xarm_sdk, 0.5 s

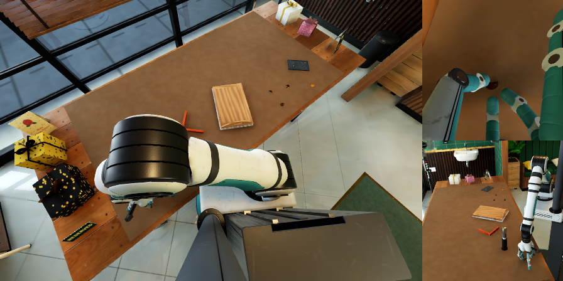R 67 473 32, 0 -1 -100, 98 21 0, 25, tips 0 -21 147, 106 -34 135, 12 16 147, -12 16 147, -107 -34 135. Base. Camera -3 184 836, 38 -4 -92, -10 -100 0
arm.set_servo_cartesian([66.9, 473.2, 31.6, -179.9, 0.5, 102.3])
arm.set_gripper_position(134)
arm.move_thumb(0.0, -20.8, 146.6)
arm.move_index(106.5, -34.2, 134.9)
arm.move_middle(12.0, 16.2, 146.5)
arm.move_ring(-12.0, 16.5, 146.7)
arm.move_little(-106.5, -34.2, 134.9)
base.move(0.0, 0.0, 0.0)

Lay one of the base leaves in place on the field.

arm.set_servo_cartesian([66.9, 470.6, 28.1, -180.0, 0.6, 81.8])
arm.set_gripper_position(136)
arm.move_index(110.3, -36.1, 131.0)
arm.move_middle(12.1, 16.6, 146.7)
arm.move_ring(-12.1, 16.8, 146.9)
arm.move_little(-110.3, -36.0, 131.0)
